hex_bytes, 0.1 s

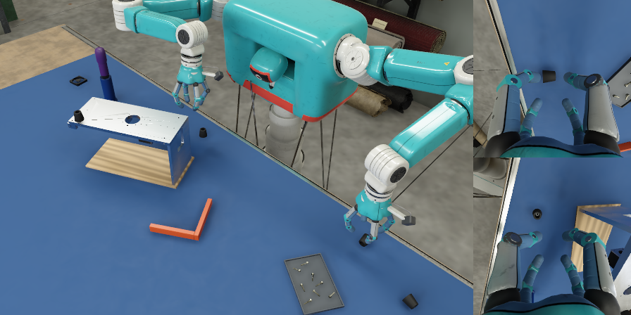R -135 774 1125, -6 99 -15, -90 -12 -42, 45, tips 0 -29 123, 30 0 123, 0 30 123, -30 0 123. L 324 847 694, 0 100 1, -5 1 -100, 52, tips 0 33 123, 32 0 123, 0 -33 123, -33 0 123. Base. Camera 910, 0 66 75, 100 -1 0

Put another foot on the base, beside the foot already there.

7F47808B97FA80F76FA3F800800800800800800800800800800800800800800800800800800963800800800800800800800800800800800800800800800
